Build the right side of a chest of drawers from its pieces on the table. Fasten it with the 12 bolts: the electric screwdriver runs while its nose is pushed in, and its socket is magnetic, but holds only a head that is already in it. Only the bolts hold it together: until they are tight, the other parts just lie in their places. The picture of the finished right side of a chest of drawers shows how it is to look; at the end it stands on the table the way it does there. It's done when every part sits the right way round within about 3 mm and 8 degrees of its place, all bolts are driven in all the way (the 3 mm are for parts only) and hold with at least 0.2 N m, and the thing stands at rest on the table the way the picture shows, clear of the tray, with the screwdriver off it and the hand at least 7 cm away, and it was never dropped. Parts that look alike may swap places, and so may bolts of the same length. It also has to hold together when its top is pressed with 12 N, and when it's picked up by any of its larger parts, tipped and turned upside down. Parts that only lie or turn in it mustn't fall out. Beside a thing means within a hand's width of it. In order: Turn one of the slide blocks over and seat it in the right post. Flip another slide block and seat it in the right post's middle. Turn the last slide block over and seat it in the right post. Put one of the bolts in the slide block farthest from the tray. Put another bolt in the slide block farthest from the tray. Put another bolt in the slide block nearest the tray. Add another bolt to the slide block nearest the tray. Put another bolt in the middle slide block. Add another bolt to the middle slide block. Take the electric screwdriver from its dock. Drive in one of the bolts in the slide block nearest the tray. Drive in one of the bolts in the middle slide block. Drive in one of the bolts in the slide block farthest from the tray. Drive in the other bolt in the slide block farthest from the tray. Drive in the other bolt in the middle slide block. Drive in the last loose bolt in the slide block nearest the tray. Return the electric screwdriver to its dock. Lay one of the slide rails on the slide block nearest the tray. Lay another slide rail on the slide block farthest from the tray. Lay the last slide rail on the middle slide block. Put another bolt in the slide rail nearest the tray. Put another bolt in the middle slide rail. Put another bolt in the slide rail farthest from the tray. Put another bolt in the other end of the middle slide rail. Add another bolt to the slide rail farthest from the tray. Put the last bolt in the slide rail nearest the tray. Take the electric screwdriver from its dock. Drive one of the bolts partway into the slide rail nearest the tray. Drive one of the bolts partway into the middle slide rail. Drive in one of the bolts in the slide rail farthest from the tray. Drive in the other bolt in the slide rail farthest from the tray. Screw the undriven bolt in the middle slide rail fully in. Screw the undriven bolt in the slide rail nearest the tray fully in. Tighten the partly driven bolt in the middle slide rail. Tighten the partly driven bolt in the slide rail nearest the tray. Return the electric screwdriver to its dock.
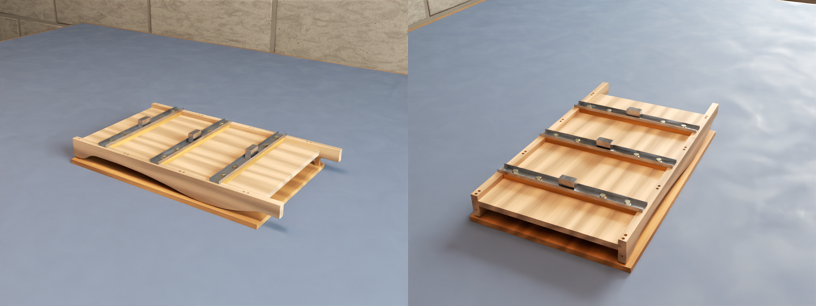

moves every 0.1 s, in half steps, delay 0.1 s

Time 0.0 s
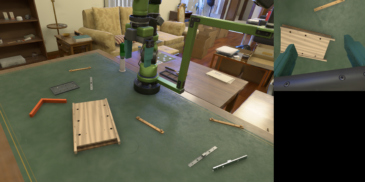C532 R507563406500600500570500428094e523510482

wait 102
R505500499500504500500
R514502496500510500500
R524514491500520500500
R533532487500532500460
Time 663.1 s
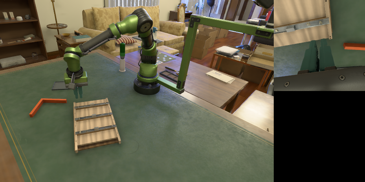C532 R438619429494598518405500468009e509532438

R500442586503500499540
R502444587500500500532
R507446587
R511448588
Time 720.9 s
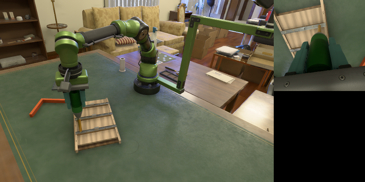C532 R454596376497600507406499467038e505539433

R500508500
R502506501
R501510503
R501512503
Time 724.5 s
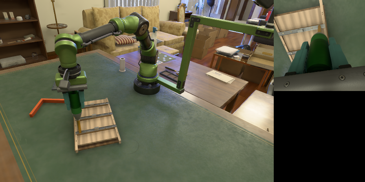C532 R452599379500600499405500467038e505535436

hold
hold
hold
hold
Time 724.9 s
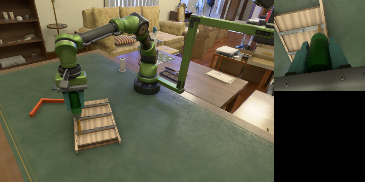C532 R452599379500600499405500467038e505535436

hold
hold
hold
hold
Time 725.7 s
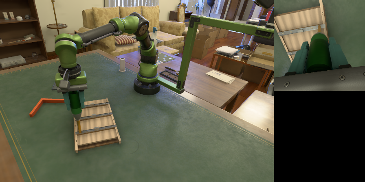C532 R452599379500600499406500467038e505535436

hold
hold
hold
hold
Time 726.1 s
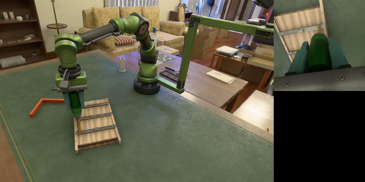C532 R452599379500600499406500467038e505535436

hold
hold
hold
hold
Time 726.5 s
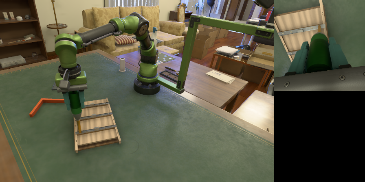C532 R452599379500600499406500467038e505535436

R501510505500500500500
R505506507496500502500
R508504510495502504500
R508506510495502504500
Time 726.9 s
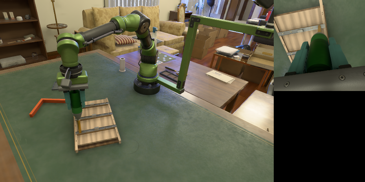C532 R453599380498600496405497467038e506533438

R509508512494500506500
R512506514492500509500
R513506517491500511500
R513506517489500510500
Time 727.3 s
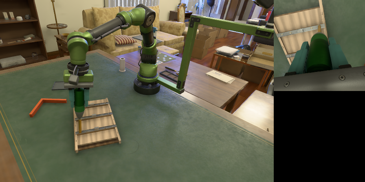C532 R455599382492599489406489468038e511527443

R514506520489500510500
R515508518488500512500
R515508518488500512500
R513508517489500510500
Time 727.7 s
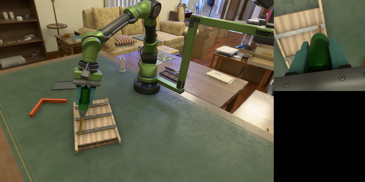C532 R458600386483596479408477470038e517521451

R513508517489500510500
R511508516491502511500
R511508516492502509500
R510508515492500509500
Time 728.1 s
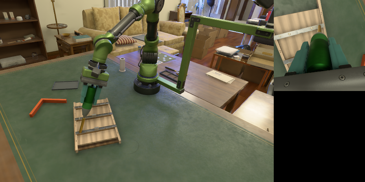C532 R461601389474592469410466473038e521516460

R508506514493500508500
R506498510
R499488509
R491474511507502495500
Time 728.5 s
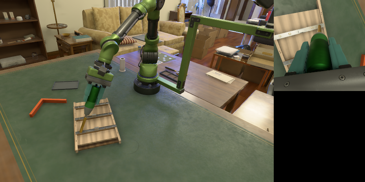C532 R463601391471589464412460475038e522514465

R478466517513504489500
R465466521524502479500
R453472525533500471500
R448480525535498467500
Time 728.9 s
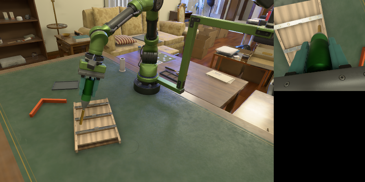C532 R457595396481596478407475472038e520515463

R455488522531498472500
R468496516522498483500
R484500507513500489500
R494500503
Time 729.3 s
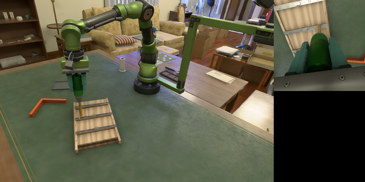C532 R448594400499600498405499468038e510523449

hold
hold
hold
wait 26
R496500500
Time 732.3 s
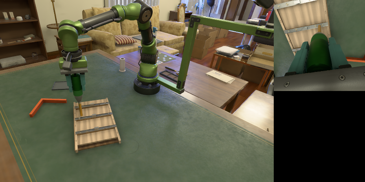C532 R448594400500600500405500468038e508524448

R489504498
R488508497
R489510496
R492510498
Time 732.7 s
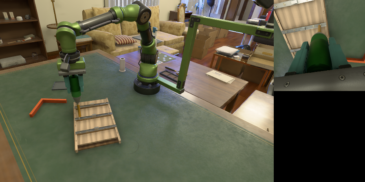C532 R446595400500600500405500468038e507525447

R497510501
R502508501
R502508501
R502510501
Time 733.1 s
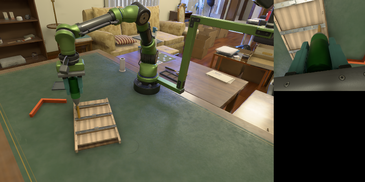C532 R445597400501600500405500468038e506526446

R499512502
R500512500
R500514500
hold
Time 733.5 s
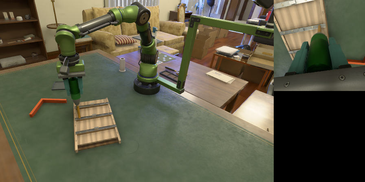C532 R445598400501600500405501468038e506526446

hold
R500514500
hold
hold
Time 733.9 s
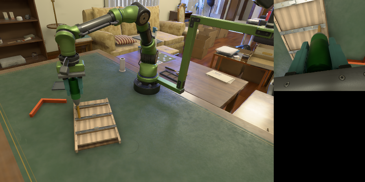C532 R445598400501600500405501468038e506526446

R499516502
hold
hold
hold
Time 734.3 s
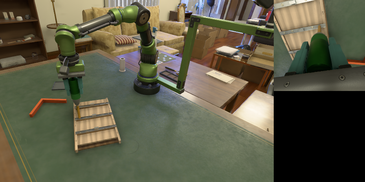C532 R445598400501600500405501468038e506526446

hold
hold
hold
hold
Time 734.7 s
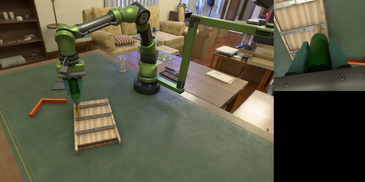C532 R445598400501600500405501468038e506526446

hold
hold
hold
hold
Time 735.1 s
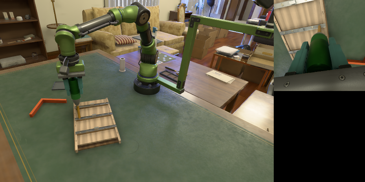C532 R445598400501600499405501468038e506526446

hold
hold
R500514500
R500512500
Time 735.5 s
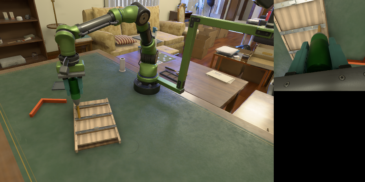C532 R445598400501600499405501468038e506526446

R500506500
R502498501
R506494501498500503500
R510496503497500510500
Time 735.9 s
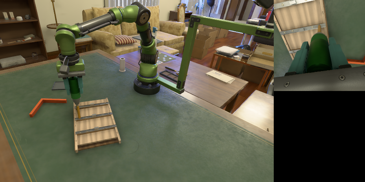C532 R445597400500600499405500468038e506526446

R512498503497498510500
R506502501499500506500
R503504502499500502500
R502504501
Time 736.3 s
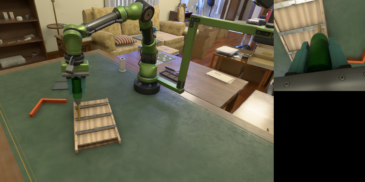C532 R447597400494600498405494468038e510523449

R502508501
R502510501
R502510501
R500512500
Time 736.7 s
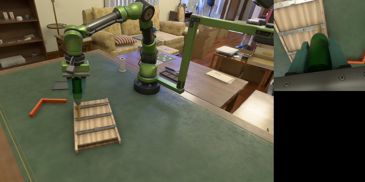C532 R447598401494600497406493468038e510523449

R500512500502500497500
R500510500
R500510500502500497500
R498510499503500495500
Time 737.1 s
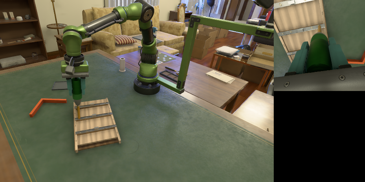C532 R447598400495600497406494467038e510524449

R497512498
R498512499501500494500
R497512498501500494500
R498512499
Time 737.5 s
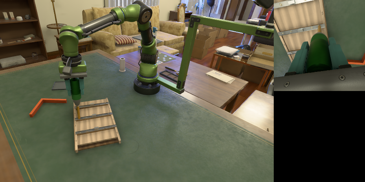C532 R446598400498600498406498467038e508525447

R498512499502500497500
hold
hold
hold
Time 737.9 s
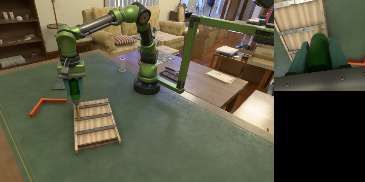C532 R445599400500600499406499467038e506526446

R500510500
hold
R500510500501500498500
hold
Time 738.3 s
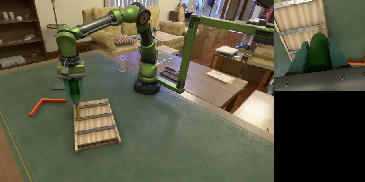C532 R445599400500600499406500467038e506526446

hold
hold
hold
hold
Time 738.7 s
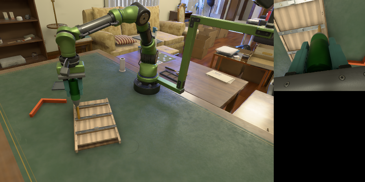C532 R445599400500600499406500467038e506526446

hold
hold
hold
R502510501
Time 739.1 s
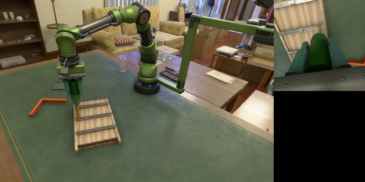C532 R445599400500600499406500467038e506526446

hold
R502510501
hold
R502512501
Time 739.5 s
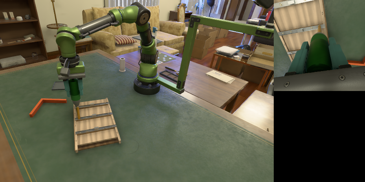C532 R445599400500600499406500467038e506526446

hold
hold
hold
hold
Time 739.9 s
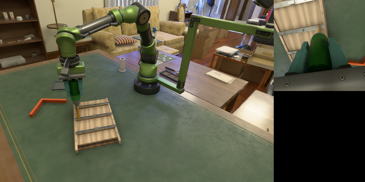C532 R445599400500600499406500467038e506526446

hold
hold
hold
hold
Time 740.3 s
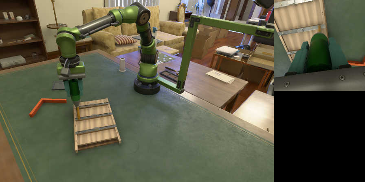C532 R445599400500600499406500467038e506526446

hold
hold
hold
hold
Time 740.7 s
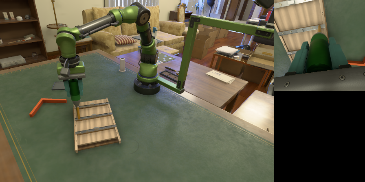C532 R445599400500600499406500467038e506526446

hold
hold
hold
hold
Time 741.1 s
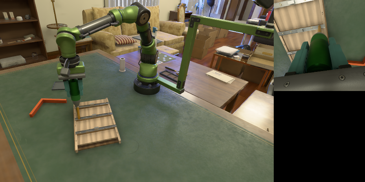C532 R445599400500600499406500467038e506526446

hold
hold
hold
hold
